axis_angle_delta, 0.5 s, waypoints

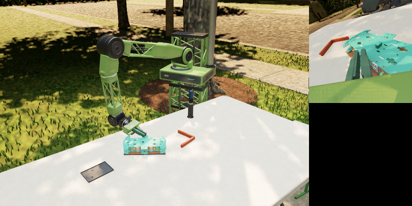R 731 80 818, 7 97 -23, 100 -8 -2, 6. Base. Camera 1859 820 1641, -78 -47 -41, -50 86 -2

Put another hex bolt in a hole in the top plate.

position: 0.0 0.0 -0.1; rotation: -0.92 0.07 -0.38 0.1; gripper: 2.1
base: 0.0 0.0 0.0
